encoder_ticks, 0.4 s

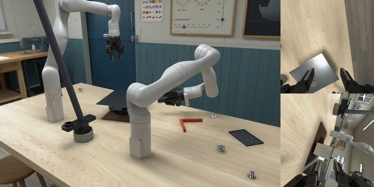R joints -18 74 -19 69 -37 96 -111, 487 -165 111, -52 83 -21, -35 1 94, 32. L joints 29 21 25 78 -10 83 -84, 505 219 332, -1 -2 -100, 98 -20 0, 64. Camera -679 -907 599, 75 58 -31, 61 -79 -2
1842,2885,1829,2837,1631,3137,781,32,2382,2285,2328,2933,1935,2995,1096,64

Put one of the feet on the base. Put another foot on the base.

1745,2763,1827,2968,1773,3033,1032,40,2260,2334,2319,2962,1923,2918,1325,58
